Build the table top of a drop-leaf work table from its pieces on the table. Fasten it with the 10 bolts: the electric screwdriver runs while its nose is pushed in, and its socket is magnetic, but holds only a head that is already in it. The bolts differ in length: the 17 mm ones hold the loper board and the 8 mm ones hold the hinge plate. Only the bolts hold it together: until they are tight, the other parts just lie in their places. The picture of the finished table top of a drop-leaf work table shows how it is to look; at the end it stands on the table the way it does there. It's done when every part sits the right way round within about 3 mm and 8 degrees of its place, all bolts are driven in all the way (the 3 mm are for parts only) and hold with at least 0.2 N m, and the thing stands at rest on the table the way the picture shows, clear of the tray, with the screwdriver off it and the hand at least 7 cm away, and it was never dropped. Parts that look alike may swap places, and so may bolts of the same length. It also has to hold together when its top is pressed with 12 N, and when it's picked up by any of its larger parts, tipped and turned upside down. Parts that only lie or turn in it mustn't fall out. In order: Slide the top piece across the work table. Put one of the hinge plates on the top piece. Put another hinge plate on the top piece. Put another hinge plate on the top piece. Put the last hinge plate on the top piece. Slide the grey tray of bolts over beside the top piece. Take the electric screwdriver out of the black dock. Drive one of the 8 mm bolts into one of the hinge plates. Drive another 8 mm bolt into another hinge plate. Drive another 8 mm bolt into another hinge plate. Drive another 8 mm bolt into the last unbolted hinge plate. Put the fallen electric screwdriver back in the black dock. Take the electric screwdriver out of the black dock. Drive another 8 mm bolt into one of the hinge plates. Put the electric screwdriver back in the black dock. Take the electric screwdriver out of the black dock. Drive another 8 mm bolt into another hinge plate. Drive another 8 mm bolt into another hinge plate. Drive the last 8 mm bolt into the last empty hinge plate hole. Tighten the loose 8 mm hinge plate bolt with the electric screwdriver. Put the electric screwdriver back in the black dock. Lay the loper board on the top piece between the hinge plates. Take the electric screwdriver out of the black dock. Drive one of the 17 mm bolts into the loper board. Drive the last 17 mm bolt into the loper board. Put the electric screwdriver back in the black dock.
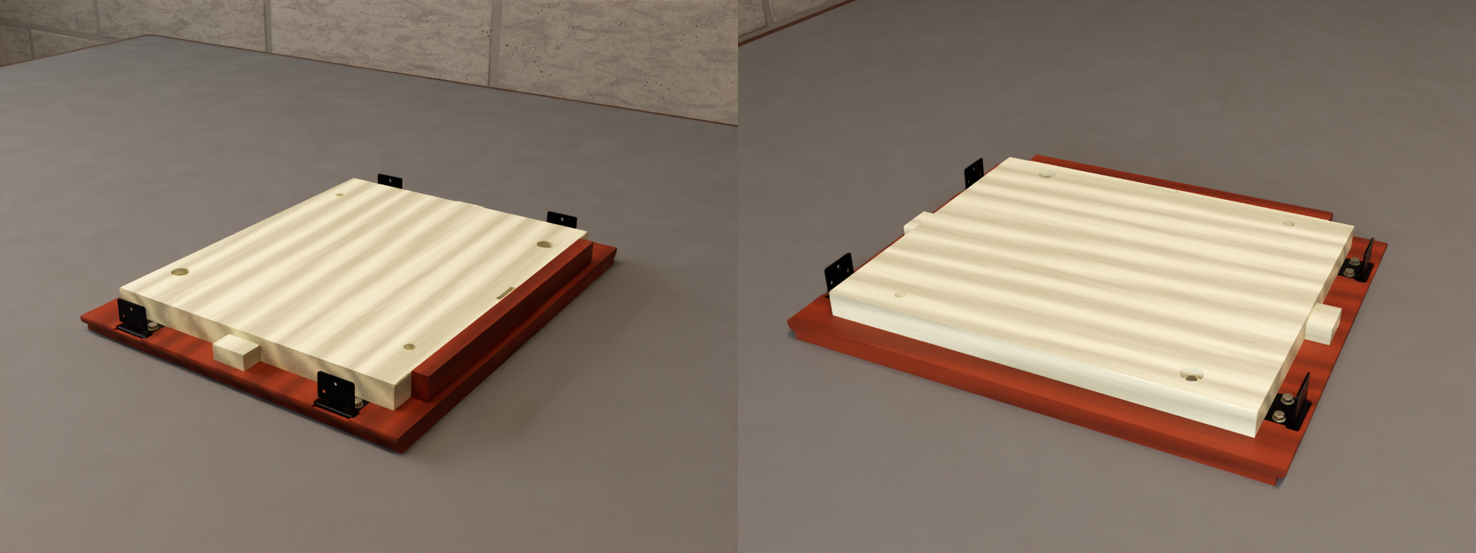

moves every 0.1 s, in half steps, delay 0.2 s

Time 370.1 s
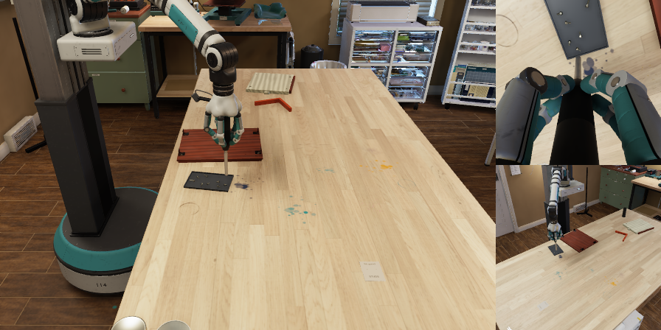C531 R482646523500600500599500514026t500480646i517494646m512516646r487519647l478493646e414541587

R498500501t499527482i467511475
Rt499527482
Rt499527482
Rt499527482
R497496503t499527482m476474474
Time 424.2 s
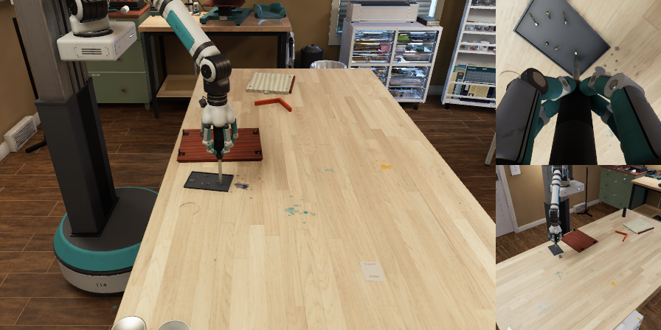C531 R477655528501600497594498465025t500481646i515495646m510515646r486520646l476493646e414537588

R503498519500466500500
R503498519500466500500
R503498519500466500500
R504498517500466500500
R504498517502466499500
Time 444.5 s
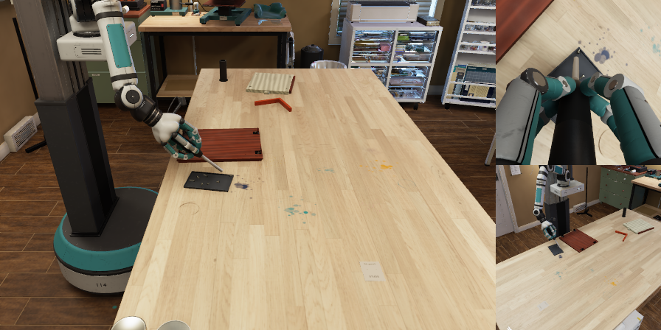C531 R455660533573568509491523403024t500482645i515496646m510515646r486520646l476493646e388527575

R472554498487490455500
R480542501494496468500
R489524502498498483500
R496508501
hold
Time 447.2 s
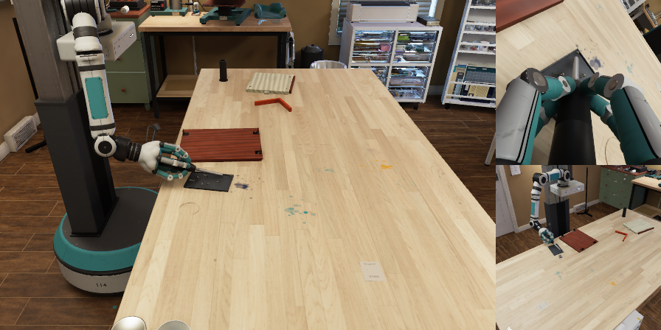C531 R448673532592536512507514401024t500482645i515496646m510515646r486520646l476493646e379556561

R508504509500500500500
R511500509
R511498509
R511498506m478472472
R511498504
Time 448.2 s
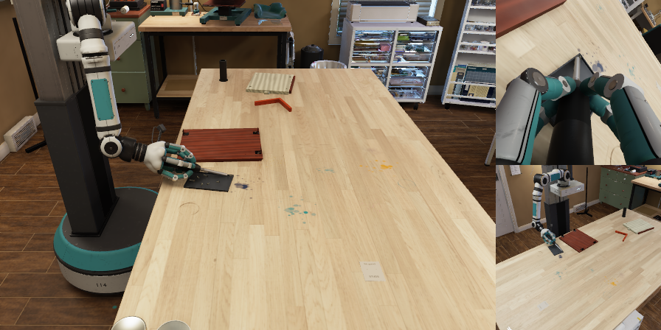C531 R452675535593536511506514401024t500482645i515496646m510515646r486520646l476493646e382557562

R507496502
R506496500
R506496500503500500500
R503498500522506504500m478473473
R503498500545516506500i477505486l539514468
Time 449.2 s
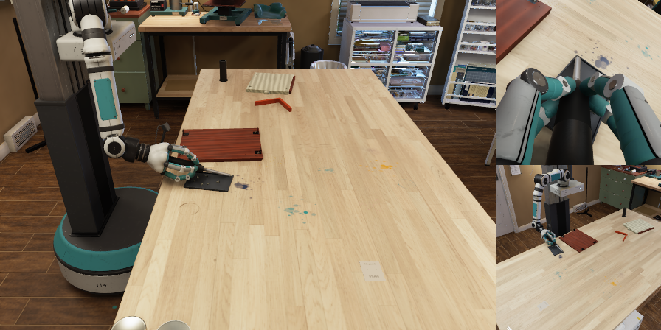C531 R454675534592536512491550414024t500482645i515496646m510515645r486520646l476493646e383558562

R502500499559520510500t499529480
R502500499560520508500t499528480
R500502500560522508500t499528480r518465472
R501502502559522510500t499528480
R501502502559520510500t499529480
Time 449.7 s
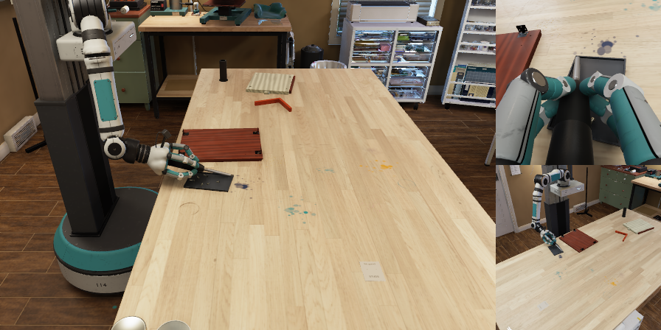C531 R454675533592536513473586456024t500482645i515496646m510514645r486520646l476493646e383559562

R500502503559520510500t499529480
R500502503559522510500t499529480
R501502502559522510500t499528480
R501502502559520510500t499528480
R501502504559520510500t499528480
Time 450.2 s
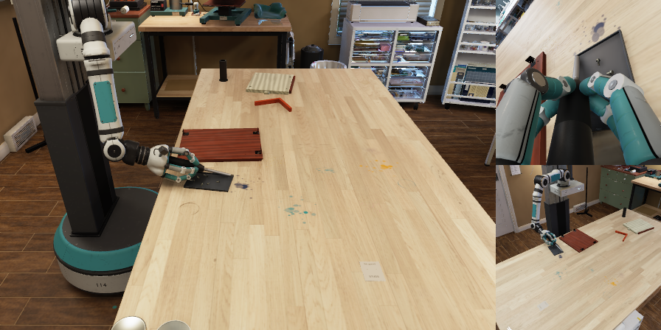C531 R454676532592536514462592514024t500482645i515496646m510514646r486520646l476493646e383560562

R501502504559522510500t499528480
R501502504559522510500t499528480m477474474
R501502504560520508500t499528480i478505486
R502502506560520508500t499528480
R501502507556520509500t499528480
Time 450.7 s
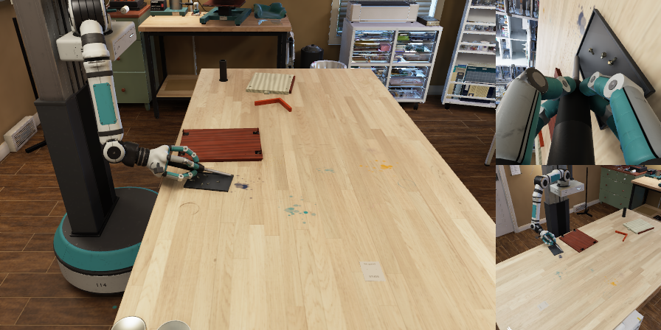C531 R454677532593535515465566566024t500482645i515496646m510514646r486520646l476493646e382562562

R502500506536512505500t499528480
R503500503515504502500t499528480l539512468
R503498503t499528480
Rt499528480r517465471
Rt499528480
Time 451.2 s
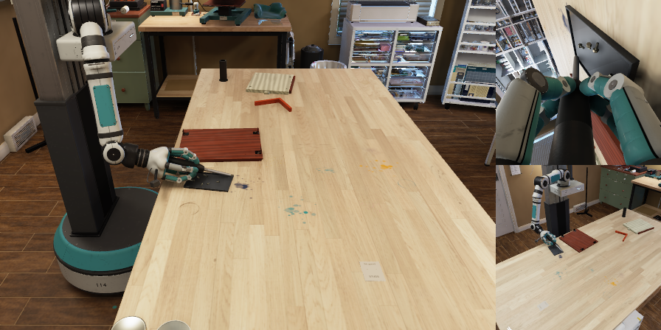C531 R454677533593534515473533591024t500482645i515496646m510514646r486520646l476493646e382563561

Rt499528480
R500496503t499528480
R496488501497498500500t499528480
R495478497490496504500t499528480
R497468497478492511500t499528480
R504460499463484519500t499528480
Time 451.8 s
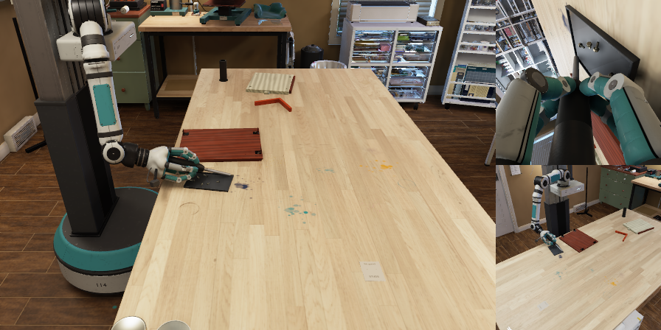C531 R454677533593534515473533590024t500482645i515496646m510515646r486520646l476493646e382562562

R511454501453478525500t499528480l539513468
R517452501447472528500t499528480
R521452503448468529500t499528480
R522454504450464531500t499528480
R525456505453462531500t499528480
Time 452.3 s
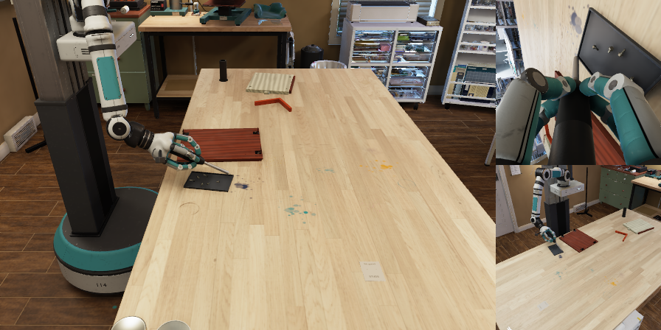C531 R455668532584552514455553572024t500482645i515496646m510515646r486520646l476493646e386542567

R530458503454458529500t499528480
R532460506458456531500t499528480
R533464508461454531500t499528480
R536466508464450532500t499528480
R539470508468448533500t499528480
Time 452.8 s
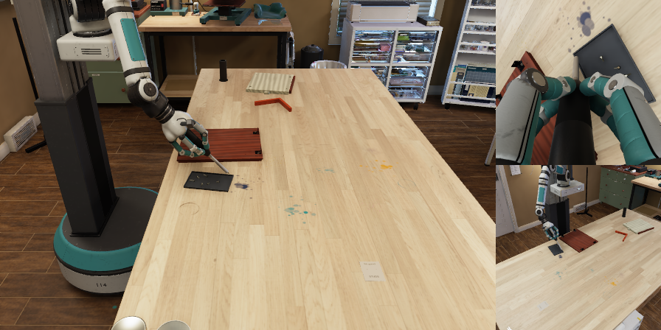C531 R462657533558581510419556517024t500482645i515496646m510515646r486520646l476493646e394525579

R539472508471448533500t499528480
R539478508476446534500t499528480
R542480509479446534500t499528480
R539486508482446534500t499528480
R536488508486450533500t499528480m478474475
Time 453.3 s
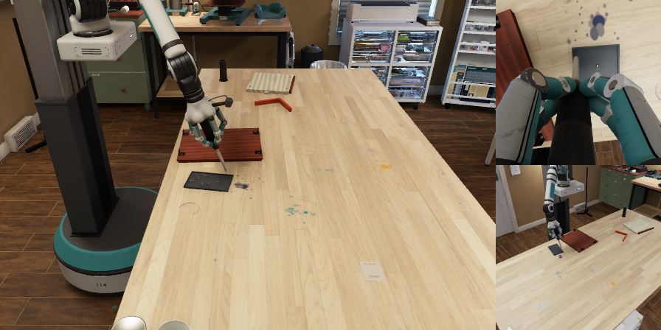C531 R473651534527596505412527460024t500482645i515496646m510515646r486520646l476493646e404523588

R531492508492458528500t499528480
R522494507496470520500t499528480
R510496505498482510500t499528480
R503496503t499528480
Rt499528480
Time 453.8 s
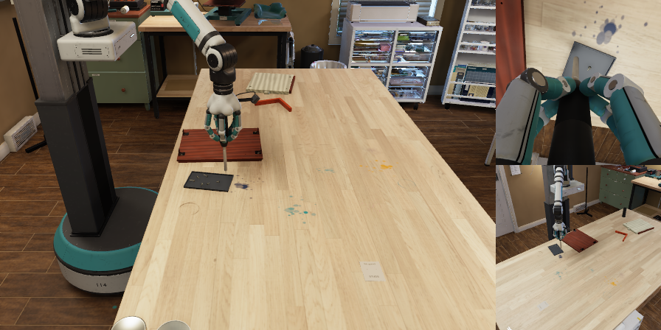C531 R481649536499600500433499426024t500482645i515496646m510514646r486520646l476493646e415533592

R498496504500500500500t499528480
R497496503t499528480
Rt499528480
Rt499528480i479505487
Rt499528480m478475475
Rt499528480
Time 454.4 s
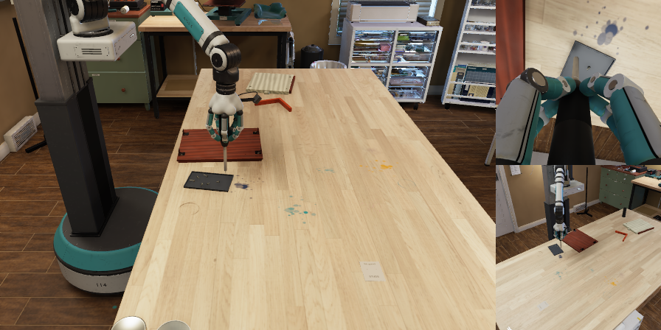C531 R482649536498600499436498423024t500482645i515496646m510514646r486520646l476493646e416534592

Rt499528480
Rt499528480
Rt499528480
Rt499528480r517464471
Rt499528480i479504487
Rt499528480
Rt499528480
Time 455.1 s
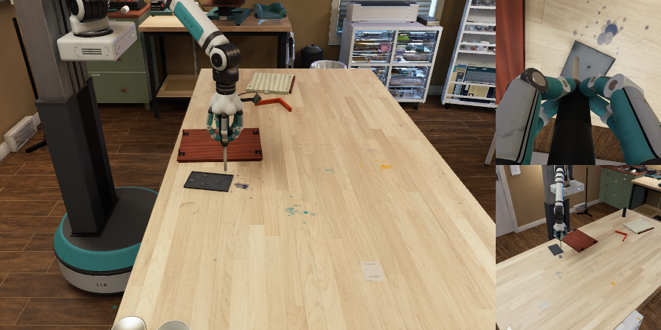C531 R482649536498600499436498423024t500482645i515496646m510515646r486520646l476493646e416534592

Rt499528480
Rt499528480m478475476
Rt499528480
Rt499528480
Rt499528480
Rt499528480l539513467
Rt499528480
Rt499528480
Rt499528480
Rt499528480
R498494504t499528480
R494480511t499528480
R487466525t499528480
R474458546500498500500t499528480
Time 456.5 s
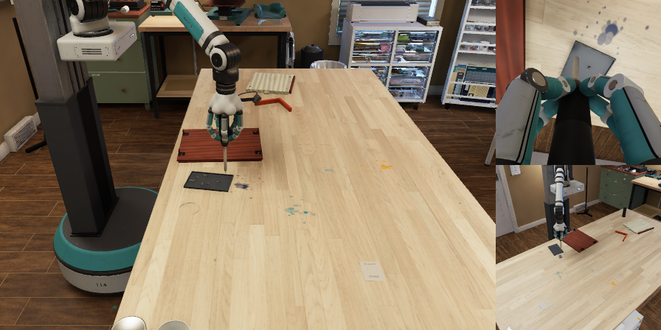C531 R482649536498600499436498423024t500482645i515496646m510515646r486520646l476493646e416534592

R463462567t499528480m479475476
R455474582500498500500t499528480
R450486589501496502500t499528480l539514467
R449494590t499528480
R450496589501498502500t499528480
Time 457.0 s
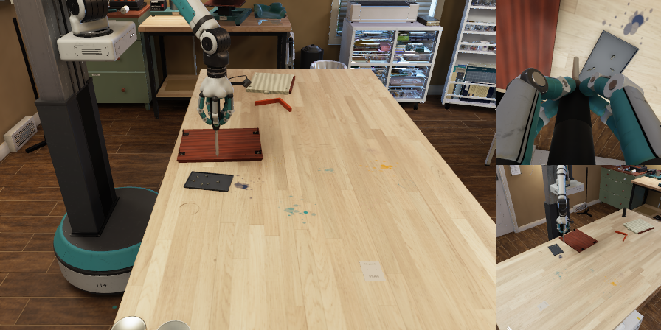C531 R473641552498600499437498422024t500482645i515496646m510514646r486520646l476493646e411517600

R451496590500496500500t499528480
R451496590500496500500t499528480
R451496590501496502500t499528480l539513467
R450496589t499528480
R452496587501498502500t499528480
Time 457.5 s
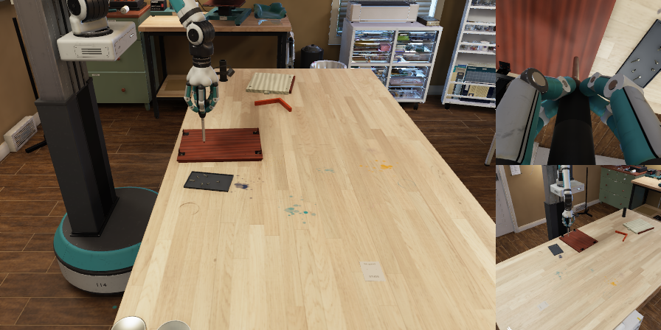C531 R460641577498600499440498420024t500482645i515496646m510514646r486520646l476493646e404503612

R452496587501496502500t499528480
R452496587t499528480
R452496587500496500500t499528480
R452500582t499528480m478476477
R457506572501498502500t499528480
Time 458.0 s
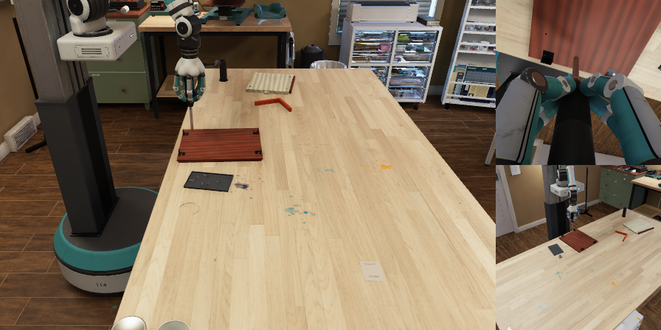C531 R447641601497600499442497418024t500482645i515496646m510514646r486520646l476493646e398494624

R470516550t499528480
R484522527t499528480
R494520511t499528480
R497512503t499528480
R497504500502500499500t499528480
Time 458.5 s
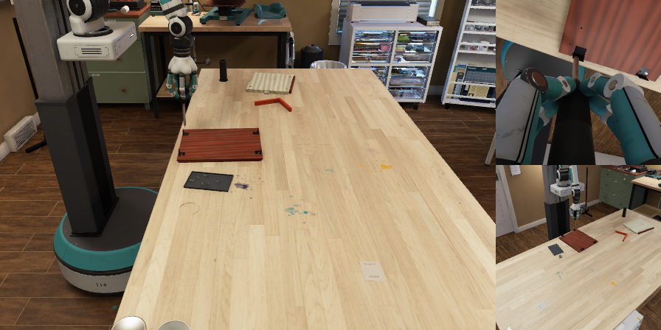C531 R439645615497600499444497418024t500482645i515496646m510514646r486520646l476493646e397492630

Rt499528480
Rt499528480r516464471
Rt499528480
Rt499528480
Rt499528480
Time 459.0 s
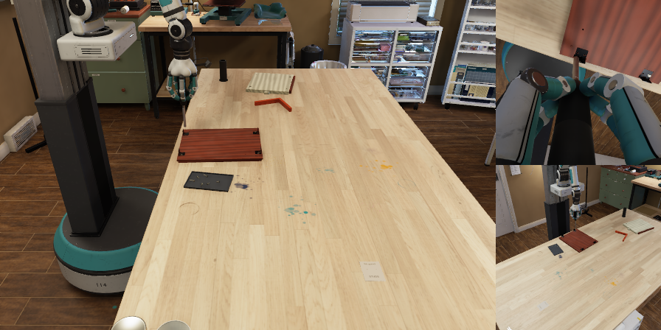C531 R439647615497600499443498418024t500482645i515496646m510514646r486520646l476493646e398492630

Rt499528480m479476477
Rt499528480i479503488
Rt499528480
Rt499528480
Rt499528480
Rt499528480
Rt499528480
Rt499528480
Rt499528480
Rt499528480
Rt499528480
Rt499528480
Rt499528480
Rt499528480
Rt499528480
Rt499528480
Rt499528480
Rt499528480m479476478l539514467
R499500498t499528480
R502504499t499528480
R503506497t499528480
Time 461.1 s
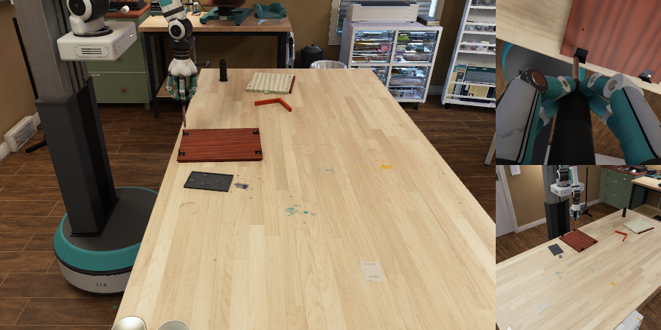C531 R439647615497600499443498418024t500482645i515496646m510514646r486520646l476493646e398492630

R502506499t499528480
R499506498t499528480
R499506498t499528480m479477478
R499506498t499528480i480503488
R499506498t499528480
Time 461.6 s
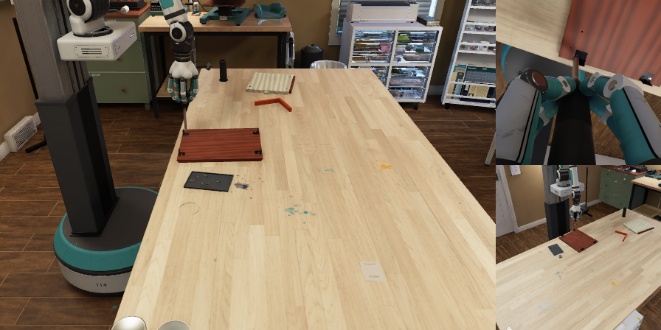C531 R440649615497600499443498418024t500482645i515496646m510514646r486520646l476493646e400494629

R497506500t499528480
R497504500t499528480
R497502500t498528480
Rt498528480
R497500500t498528480
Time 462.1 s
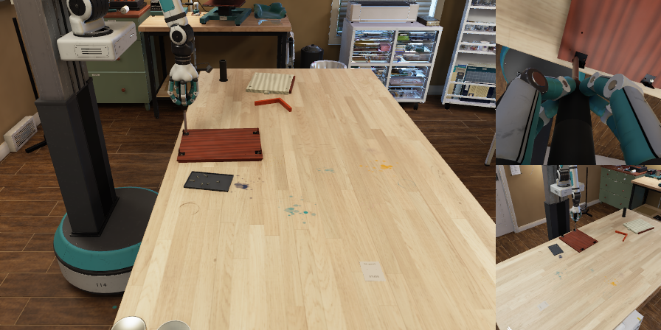C531 R440651615497600499443498418024t500482645i515496646m510515646r486520646l476493646e402496628

R497502500t498528480
R498502501t498528480
R500500500t498528480
R499500498t498528480
R499502498t498528480
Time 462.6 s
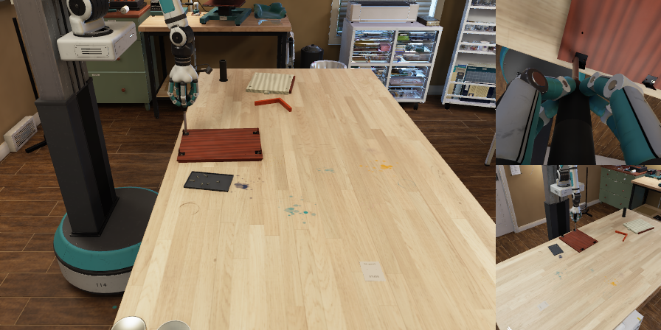C531 R440652615497600499443498418024t500482645i515496646m510515646r486520646l476493646e403496628

R497504500t498528480
R497496500t498528480
Rt498528480
Rt498528480
Rt498528480
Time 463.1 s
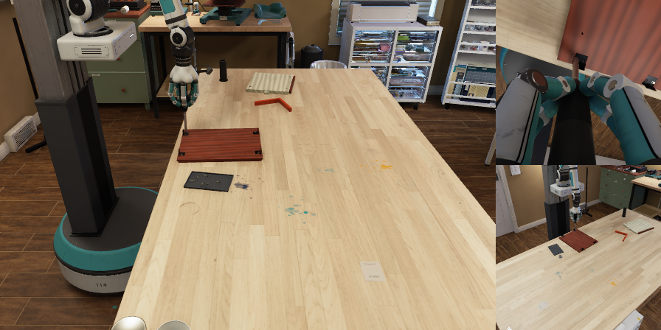C531 R440652615497600499443498418024t500482645i515496646m510515646r486520646l476493646e403496628

Rt498528480
Rt498528480
Rt498528480
Rt498528480
R499500498t498528480
R499502498t498528480
R499508498t499515492i490502495m488488491r511480488l523508487
R497510500t500499500i499500500m500499500r500499500l501500500
R496508501501500502500i501500500m500501500r499500500l500500501
R493506504502500506500m500501500r499500500l500500499
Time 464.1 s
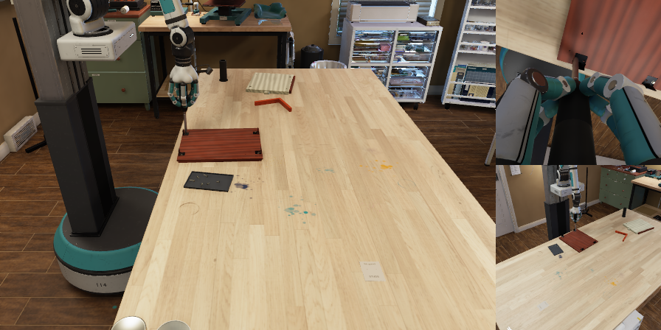C531 R440653615497600499444498418025t500481646i515496646m510515646r486520646l476493646e404497628

R491506502504500507500t500504499i493502497m497495498r503495498l507502497
R493506501t500514493i478506487m487482488r512482490l522506489
Rt500523486i466510475m479473476r519471479l533510479
Rt500526482i464511469m477471471r520469474l537511474
Rt500525483i465511470r520469475
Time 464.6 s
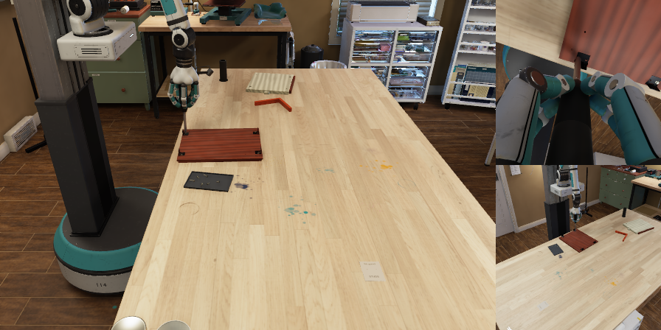C531 R439654615494600501444497417026t500480646i516496646m511514646r487521646l475493646e405498627

R493506501m478472472
hold
R494506500r519469475
R494506500
R494506500
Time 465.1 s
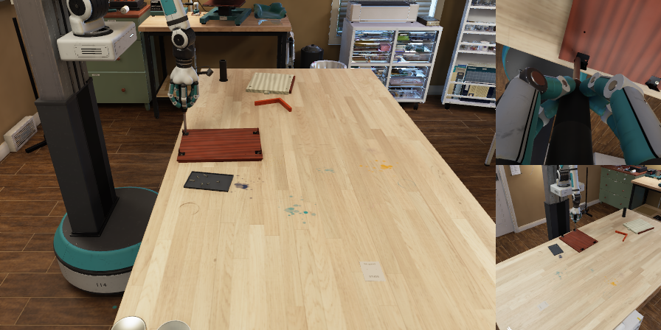C531 R439654615494600501444497417024t500481645i514496646m511513645r488521645l475493646e405498627

R496506501
Ri465510470
R494506502
R491506502i465510471
R490506501r518469475
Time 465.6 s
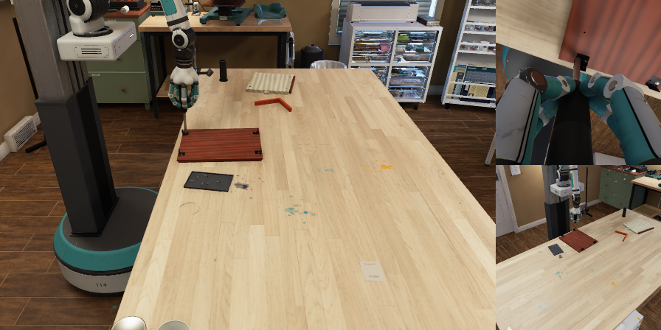C531 R439654615494600501444497417024t500481645i514496646m511513645r487521645l475493646e405498627

R493508498m477473472
R495508497
hold
R493510501m478473473
R494510502
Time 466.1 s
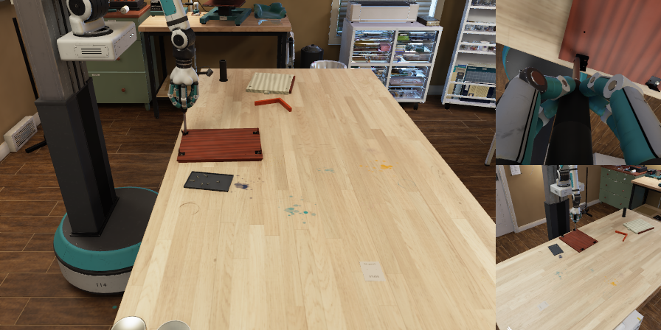C531 R439654615494600501444498417024t500481645i514496646m510513645r487520645l475493646e405498627

R494512502
Ri465509471
Ri465511470m479472472r520470475
R494516500m479472473
hold
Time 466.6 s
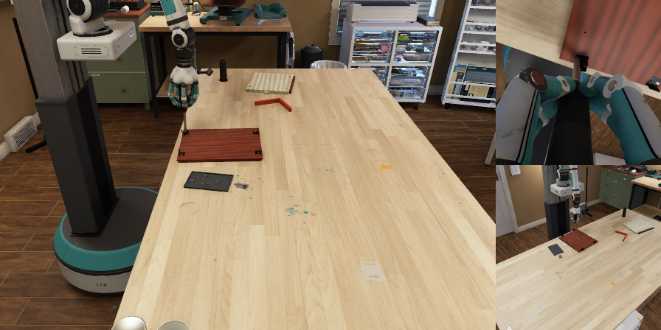C531 R439653615494600501444498417024t500481645i514496646m511513645r488521645l475493646e405498627

hold
R493514501
R494510500
R497508500
R497508503
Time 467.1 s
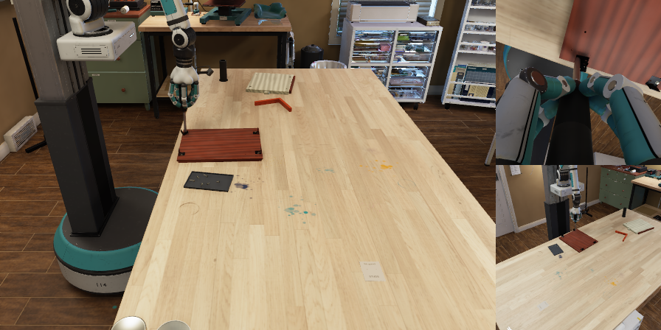C531 R439653615494600501444498417024t500481645i514496646m511513645r489521645l475494646e405498627

R493508504
R490504504
R489504502
R489504499
R490510495
